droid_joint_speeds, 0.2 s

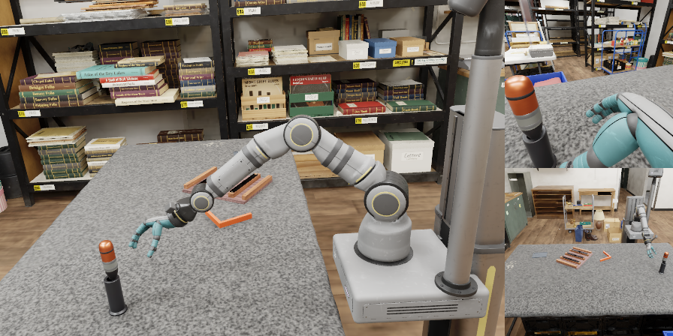R joints 18 46 16 84 -13 -3 58, 702 -23 143, 47 53 -71, 75 -67 0, 68, tips 13 -1 105, 18 79 105, 3 79 105. Torso joints 512. Base. Camera 372 971 743, 2 -93 -36, -100 0 -6

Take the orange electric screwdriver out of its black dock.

[-0.45, 0.15, -0.40, -0.36, 0.19, 0.25, 0.10, 0.16, 0.000, 0.000, 0.000, 0.000, 0.000, 0.000, 0.000, 0.000, 0.000, 0.000, 0.000, 0.000, 0.00]
